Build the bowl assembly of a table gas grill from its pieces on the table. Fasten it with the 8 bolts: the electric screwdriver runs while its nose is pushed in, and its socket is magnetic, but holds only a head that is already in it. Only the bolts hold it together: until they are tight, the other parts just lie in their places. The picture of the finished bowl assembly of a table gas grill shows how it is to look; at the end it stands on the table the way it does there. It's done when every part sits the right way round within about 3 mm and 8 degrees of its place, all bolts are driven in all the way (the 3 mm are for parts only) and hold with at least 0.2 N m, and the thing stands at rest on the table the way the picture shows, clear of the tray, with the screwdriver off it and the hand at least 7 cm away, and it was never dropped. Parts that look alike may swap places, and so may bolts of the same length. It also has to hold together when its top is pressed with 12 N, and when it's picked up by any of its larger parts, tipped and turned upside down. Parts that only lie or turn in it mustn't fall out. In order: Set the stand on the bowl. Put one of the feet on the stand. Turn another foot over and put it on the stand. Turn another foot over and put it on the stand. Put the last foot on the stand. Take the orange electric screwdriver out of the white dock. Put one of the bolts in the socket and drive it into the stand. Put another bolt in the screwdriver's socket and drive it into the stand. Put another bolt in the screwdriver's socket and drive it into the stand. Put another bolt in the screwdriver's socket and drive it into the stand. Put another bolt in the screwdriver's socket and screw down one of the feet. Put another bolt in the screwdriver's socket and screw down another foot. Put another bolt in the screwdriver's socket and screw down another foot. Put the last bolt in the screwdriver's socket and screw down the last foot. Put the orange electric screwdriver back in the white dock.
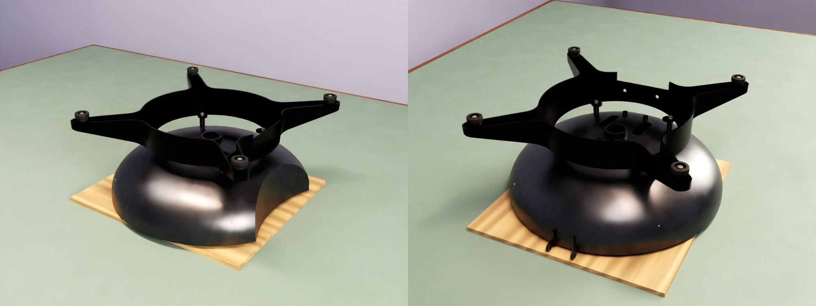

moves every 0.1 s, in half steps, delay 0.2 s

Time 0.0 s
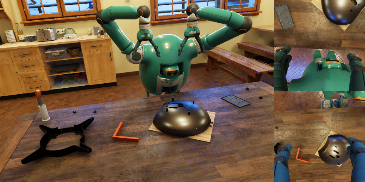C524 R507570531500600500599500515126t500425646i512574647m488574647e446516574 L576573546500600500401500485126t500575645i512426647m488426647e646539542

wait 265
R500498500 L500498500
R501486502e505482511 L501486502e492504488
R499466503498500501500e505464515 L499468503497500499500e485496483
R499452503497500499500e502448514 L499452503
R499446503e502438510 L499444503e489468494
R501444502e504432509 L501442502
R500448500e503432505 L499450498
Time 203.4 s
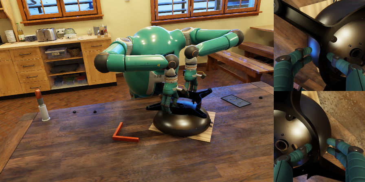C524 R532621461499600500435499424033t500474645i512525646m488525646e458558468 L565621501500600500436500424034t500526645i512475647m488475647e632555532

Rt500501500i500499500m500499500 Lt500499499i500502499m500502499
Rt500505498i500496499m500496499 Lt500494498i500505498m500505498
Rt500510496i500492497m500492497 Lt500490496i500508497m500508497
Rt500514495i500489497m500489497 Lt500486496i500511497m500511497
Ri500492497
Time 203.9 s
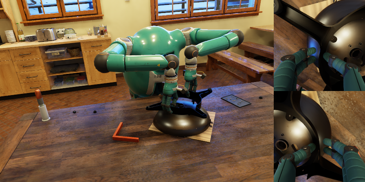C524 R532621461499600500435499424016t500483645i512516646m488517646e458558468 L565621501500600500436500424015t500517644i512484646m488485646e632555532

Rt500506498i500495499m500495499 Lm500505498
R499500498t500506498i500496499m500496499 Lt500494498i500504499m500505499
hold
Rt500507498i500496499m500496499 Li500505499
Rt500508497 Lt500493497m500505498
Ri500495499m500495499 Lt500492497i500505498
Ri500495498 L500502500i500505498
Rt500508497i500494498 Lm500506498
Rt500509496m500494498
Li500506498
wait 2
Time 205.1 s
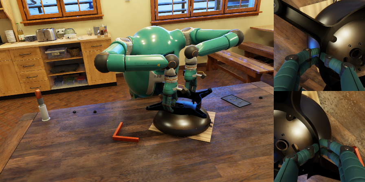C524 R532620461499600500435499424000t500492643i512507645m488507645e458558468 L564621501500600500436500424000t500507644i512493645m488493645e632555532

hold
Lt500491497
hold
Lt500491496
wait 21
Rt500510496i500495498
hold
hold
hold
hold
hold
hold
hold
hold
hold
hold
hold
hold
hold
hold
hold
Rt500510495
Lt500491495
hold
hold
hold
hold
hold
hold
hold
hold
hold
hold
hold
hold
hold
hold
hold
hold
hold
hold
hold
hold
R498502501500502500500 L500500500500502500500
R495500504i500496499 L502500499500504500500
R495500504500504500500i500495498m500493497 L503500501500504500500
R497500503t500506498i500494498 L503500501t500494498i500505498m500505498
R496500502t500506498m500495498 L503500501500502500500
hold
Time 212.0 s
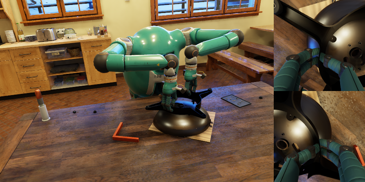C524 R531620462499600500434499425000t500496642i512505645m488505644e458558468 L565621501500600500434500425000t500504642i512496644m488496644e632555532

Rm500495498 Li500505498m500505498
Rt500507497i500495498
hold
hold
Lt500493497
hold
hold
hold
hold
hold
hold
hold
hold
hold
hold
Li500504499
Rt500508496
hold
hold
hold
hold
hold
Lm500504499
Rm500496499
Li500505498
Lt500493497
Ri500495498m500495498 Lm500505498
hold
hold
Lt500492496
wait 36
Rt500505498i500497499m500497499 Lt500495498i500503499m500503499
Rt500501500i500499500m500499500 Lt500499500i500501500m500501500
Rt500499500i500501500m500501500 Lt500501500i500499500m500499500
Rt500497500i500503500m500503500 Lt500503500i500497500m500497500
Rt500497500i500504500m500504500 Lt500503500i500496500m500496500
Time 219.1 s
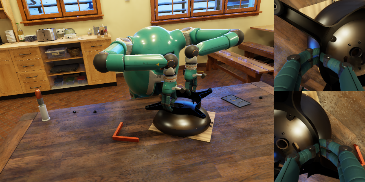C524 R531620462499600500434499425000t500496643i512504645m488504645e457558468 L565620501500600500433500426000t500505643i512496645m488496645e632554532

Rt500493500i500507500m500507500 Lt500507500i500492500m500492500
Rt500482501i500516501m500516501 L500500500t500517501i500484501m500483501
Rt500483502i500516502m500516502 Lt500516502i500484502m500484502
Lm500488502
Rm500506501 Lt500505501i500494501m500494501
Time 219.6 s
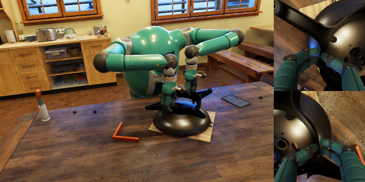C524 R531620462499600500434499425009t500486644i512512645m488512645e457558468 L565621501500600500433500425009t500514644i512488645m488488645e632555532

Ri500503500 Li500497500m500497500
Rt500499500
Rm500501500 Lt500501500
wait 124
R500498500 L500496500
R500490500 L500480500
R502480499 L504460500t500502500i500498500m500498500
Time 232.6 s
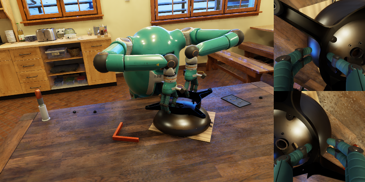C524 R531620462499600500434499425034t500474645i512525647m488525647e457558468 L565621501500600500433500425033t500526645i512475646m488475647e632555532

R500468500e502476499 L517442503500494500500
R498458501t500498500i500502500m500502500 L535438508502488499500t500505500i500495500m500495500e523456527
R494456501 L558454515502482499500
R490456498t500495500i500505500m500505500 L577474519499476498500t500505500i500495500m500495500
R484472499t500495500m500505500 L585494522500472500500t500505500i500495500m500495500
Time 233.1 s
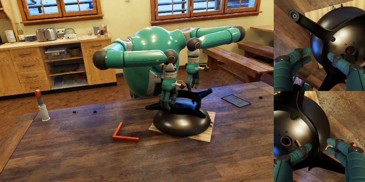C524 R531614462499600500434499425034t500474645i512525647m488525647e457554468 L569610501500600500437500423038t500528645i512473646m488473647e635548535

R480474496i500504500 L586496520500472500500t500505500i500495500m500495500
R476478496t500495500i500506500m500506500 L584498519502472499500t500506500i500494500m500494500
R473482495t500496500 L582500520502472499500
R473484495t500493500i500507500m500507500 L585502522500472500500t500507500i500493500m500493500
R475486494t500496500i500504500m500504500 L587504522500472500500t500504500i500495500m500495500
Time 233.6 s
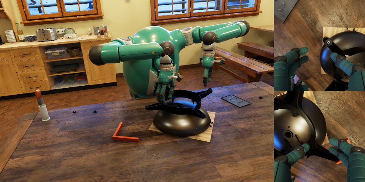C524 R526605462499600500434499425047t500468645i512531647m488531647e452549470 L591606507500600500457500410053t500536645i512466646m488466647e649545553

R473488495t500492500i500508500m500508500 L587508522502472499500t500507500i500492500m500492500e526492572
R473488495t500496500i500504500m500504500 L587514522502472499500t500504500i500496500m500496500
R473488495t500491500i500509500m500509500 L584522521500472500500t500508500i500492500m500492500
R472494497t500496500i500504500m500504500 L581530522500472500500t500504500i500496500m500496500
R473490495t500491500i500509500m500509500 L579526519499472498500t500508500i500492500m500492500
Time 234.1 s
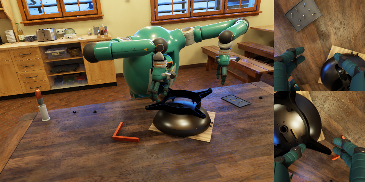C524 R519601460499600500434499425064t500459645i512540647m488540647e446546472 L614608512500600500483500402070t500544645i512457647m488457647e658544573

R473490495t500496500i500504500m500504500 L580526516499472498500t500504500i500496500m500496500
R474488492t500491500i500509500m500509500 L581530518500472500500t500508500i500492500m500492500
R475488494t500496500i500504500m500504500 L580532520500472500500t500503500i500497500m500497500
R473488495t500491500i500509500m500509500 L579532519502472499500t500508500i500492500m500492500
R473490495t500497500i500503500m500503500 L579532519501472497500t500502500i500497500m500497500
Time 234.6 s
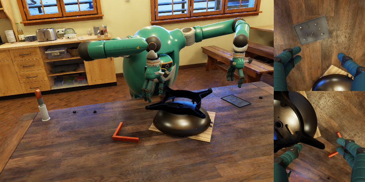C524 R512599459499600500434499425082t500450646i512549647m488549647e440545475 L636616518499600500509500400087t500553645i512449647m488449647e661545587

R473490495499500498500t500491500i500510500m500510500 L576532518499472498500t500509500i500491500m500491500
R473490495t500497500i500503500m500503500 L576532518499472498500t500503500i500497500m500497500
R473488495t500490500i500510500m500510500 L579530519500472500500t500509500i500491500m500491500
R473488495t500497500i500503500m500503500 L584528521500472500500t500503500i500497500m500497500
R476488496t500490499i500510499m500510499 L583528521500472500500t500509500i500491500m500491500e500500509
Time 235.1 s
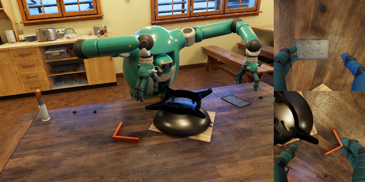C524 R505596457500600500434500425103t500440646i512559647m488559647e433543479 L657624523500600501535501406105t500562646i512439647m488440647e661547595

R476490496t500497499i500503499m500503499e484498512 L577530519499472498500t500503500i500497500m500497500
R478492495t500492500i500509499m500508499 L567524516499476498500t500507500i500493500m500493500
R483498497t500498500i500502500m500502500 L551522514500482500500t500503500i500497500m500497500
R490492498t500494500i500505500m500506500 L536508507499488498500t500505500i500495500m500495500
R493496499 L523508507499492498500
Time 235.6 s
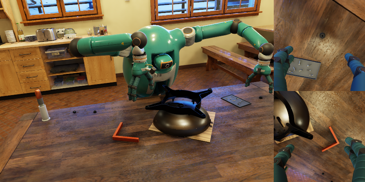C524 R498593456500600500434500425121t500430645i512569646m488568647e428542482 L677632528499600501557501418123t500570646i512431647m488431647e661549596

Rt500497500i500503500 L511504504
hold
hold
hold
hold
hold
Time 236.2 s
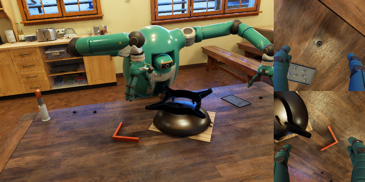C524 R496592456500600500434500425126t500425645i512574646m488574646e427542483 L683634529500600500563500422126t500575646i512425647m488425647e662550597

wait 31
Lt500495500i500506500m500506500
L500502500t500488500i500513500m500513500
Lm500511499
L500504500t500490499i500509499m500509499
L500506500t500493499i500510499m500510499
L500506500t500494500i500511500m500511500
L500506500t500494500i500511500m500512500
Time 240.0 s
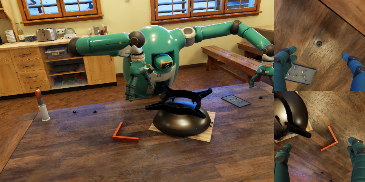C524 R496592456500600500434500425126t500425645i512574646m488574646e427542483 L683634529500600500563500422104t500562646i512440647m488440647e662550596

L502506499t500493500i500512498m500512498
L503508501t500492500i500511494m500512493
L503512501t500492500i500512488m500513487
L503516501t500492498i500512486m500512486
L503524503t500491495i500511490m500511491
